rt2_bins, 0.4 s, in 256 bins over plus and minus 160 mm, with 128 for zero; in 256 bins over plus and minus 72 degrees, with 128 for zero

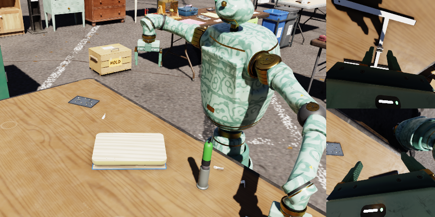R 347 -325 272, -1 0 -100, -86 50 0, 110. L 384 705 61, -1 0 -100, -54 84 1, 38. Base. Camera 1060 1107 849, -44 -77 -47, -88 47 6

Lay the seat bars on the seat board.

0 128 128 128 128 128 128 0 133 130 118 128 128 128 168 128 128 128
